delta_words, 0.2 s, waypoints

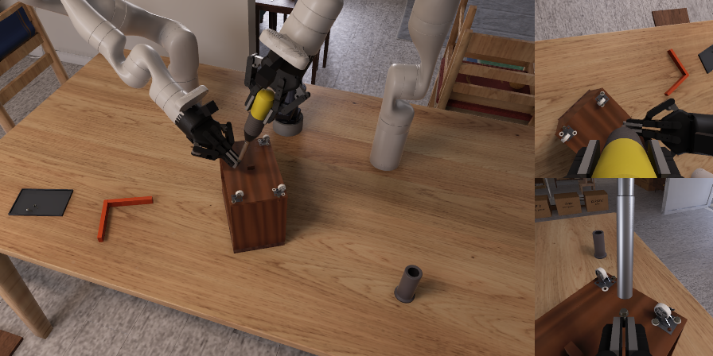R -82 725 779, 71 43 -56, -62 0 -78, 2. L -7 532 716, -43 90 -4, -79 -35 51, 37. Camera 967, 0 71 70, 100 -1 0

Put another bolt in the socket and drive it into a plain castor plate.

R right 0 tipaway 0 close 2 L up 2 away 1 tipaway 0 close 11
